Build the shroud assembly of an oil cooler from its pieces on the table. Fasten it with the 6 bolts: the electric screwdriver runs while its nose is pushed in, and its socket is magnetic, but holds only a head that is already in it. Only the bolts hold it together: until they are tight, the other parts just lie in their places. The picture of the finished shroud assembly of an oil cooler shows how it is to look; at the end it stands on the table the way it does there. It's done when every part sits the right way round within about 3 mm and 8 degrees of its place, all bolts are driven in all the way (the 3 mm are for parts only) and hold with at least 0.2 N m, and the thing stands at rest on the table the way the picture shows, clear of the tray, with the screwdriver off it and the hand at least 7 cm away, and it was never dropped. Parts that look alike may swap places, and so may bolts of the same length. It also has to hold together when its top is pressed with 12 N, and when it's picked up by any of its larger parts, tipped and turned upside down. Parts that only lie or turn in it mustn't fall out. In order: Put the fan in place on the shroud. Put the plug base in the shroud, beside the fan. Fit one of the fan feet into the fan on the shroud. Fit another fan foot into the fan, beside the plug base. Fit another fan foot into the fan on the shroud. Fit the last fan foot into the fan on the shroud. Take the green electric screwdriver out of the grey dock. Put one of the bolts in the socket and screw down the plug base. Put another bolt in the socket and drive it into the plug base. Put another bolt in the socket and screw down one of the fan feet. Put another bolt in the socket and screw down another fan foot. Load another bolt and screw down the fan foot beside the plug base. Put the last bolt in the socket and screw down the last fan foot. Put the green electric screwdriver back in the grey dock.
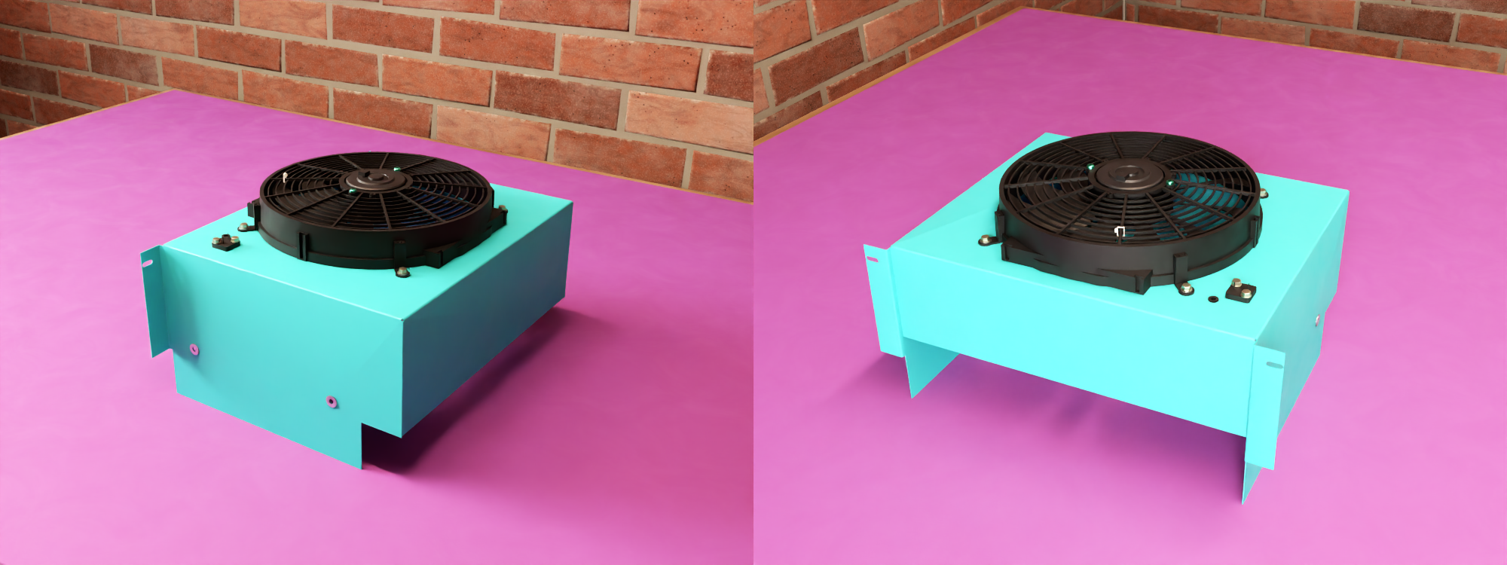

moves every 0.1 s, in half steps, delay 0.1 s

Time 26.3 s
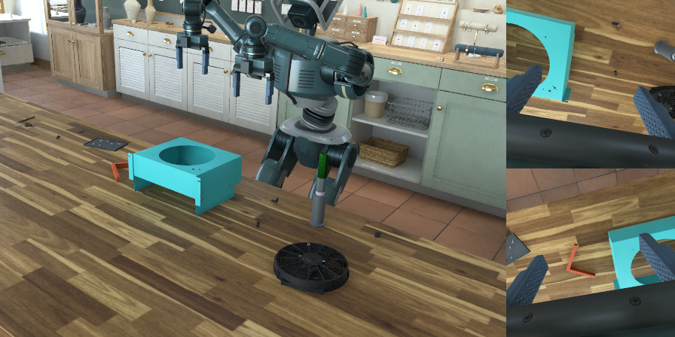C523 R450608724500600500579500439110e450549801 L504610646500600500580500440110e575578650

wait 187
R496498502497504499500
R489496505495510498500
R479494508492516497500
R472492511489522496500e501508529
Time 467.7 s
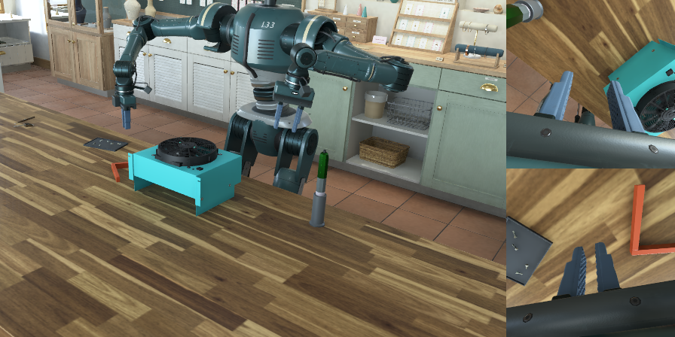C523 R386665727500600499544499410013e395582797 L529625620485599502401485501046e608584640

R418522556500546500497 L559506480499496489505
R419524557500546500500 L559506480499496489500
R422526558500546500500 L557508481499496489505
R422526558501546502500 L556512482500496491500
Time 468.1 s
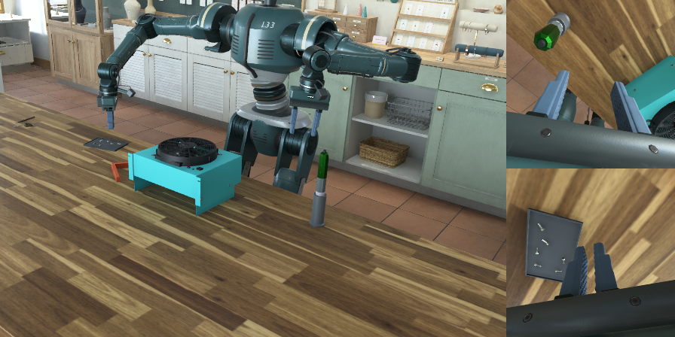C523 R368671740500600499509499400010e397581801 L542626616492600501400492498055e615578645

R421526556501548502500 L554514483500496491500
R424530550500546500500e493508481 L546516484498496492500
R431536545500540500503 L536516487499496494503
R453540532501526502500 L527516491500498496500
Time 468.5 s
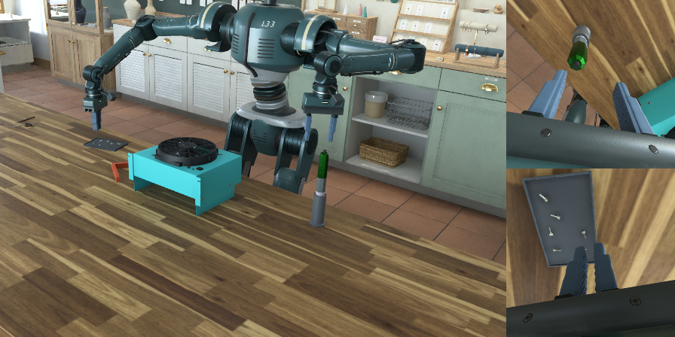C523 R350677752500600499474499403010e396582799 L553629612498600501400498495059e619572650

R480540514501510502500 L519512493
R497524504501502502496 L512506497499500498500
R500508500
hold
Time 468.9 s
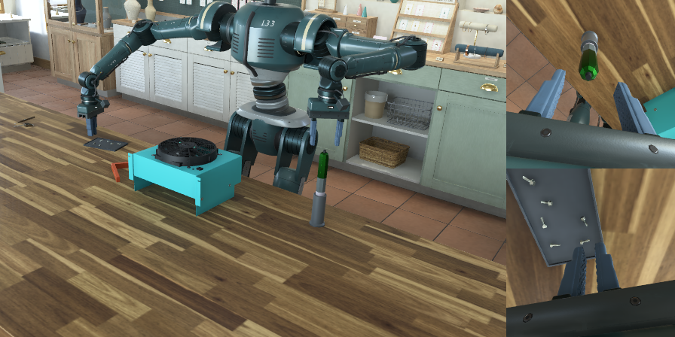C523 R346684755500600500466500406009e395586795 L557631611500600501400500494059e620570652

hold
hold
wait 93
L500504500500506500497
L502520499500522500507
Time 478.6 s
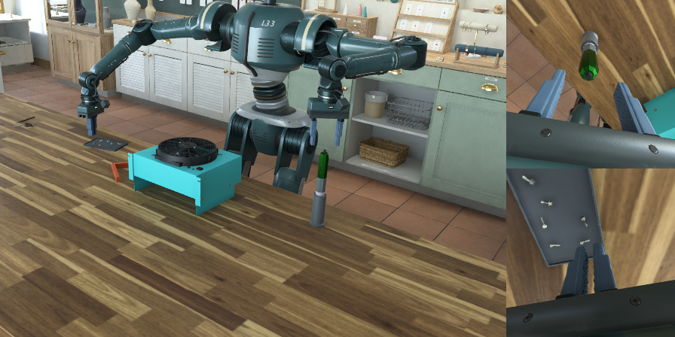C523 R346684755499600500466500406008e395586795 L557631611500600501400500494059e620570652

L504536500500532500505
L504546500500526500500
L502550499500516500500
L499550498
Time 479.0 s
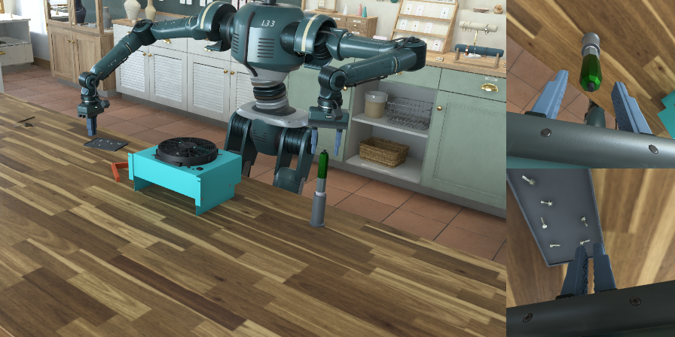C523 R346683755499600500466500406008e395586795 L557640611500600501401500514053e620571651

L499550498500502500495
L499550498
L500548500
L501542502
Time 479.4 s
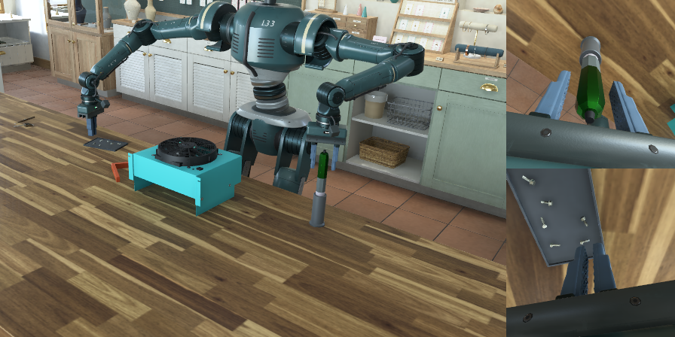C523 R346683755499600500466500406008e395586795 L557651611500600501401500516048e619574650

L501530502
L500516500
L500504500500500500460
L500500500500500500460
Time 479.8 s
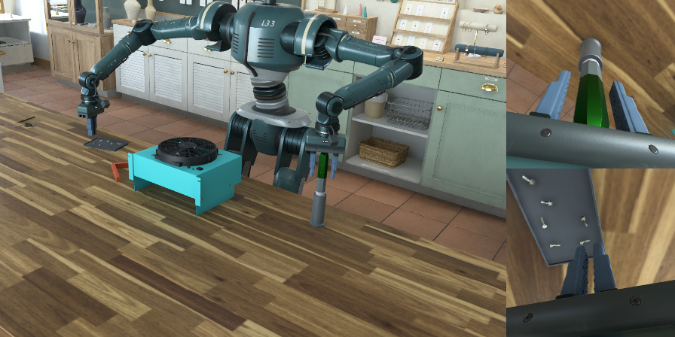C523 R346683755499600500466500406008e395586795 L557656611500600501401500516048e618576649

L500498500500500500460
L500500500500500500461
hold
L500500500
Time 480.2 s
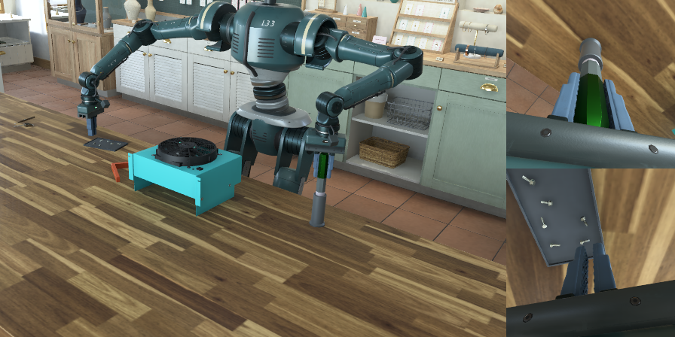C523 R346684755499600500466500406008e395586795 L557656611500600501401500516027e618576649

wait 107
R504504498
R513514496500496500500
R520524495499494498500
R518530496500496500500
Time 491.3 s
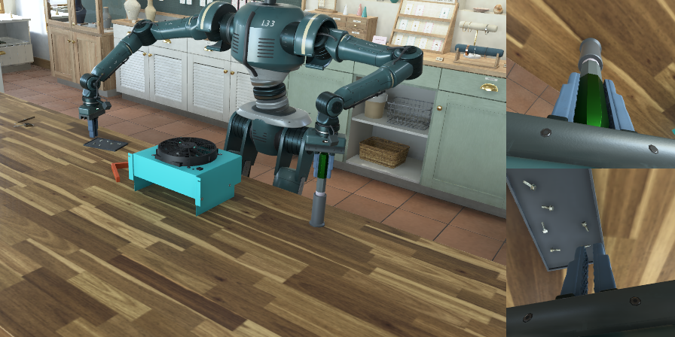C523 R348686754500600500468500405008e395586795 L557656611500600501401500516027e618576649

R512532497500498500500
R506532499
R501524502
hold
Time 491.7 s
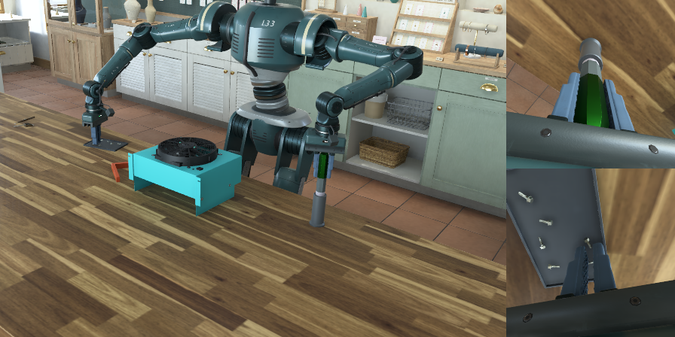C523 R350692754500600500469500405008e395589793 L557656611500600501401500516027e618576649

R500502500
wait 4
R500502500
R500504500
R502504499
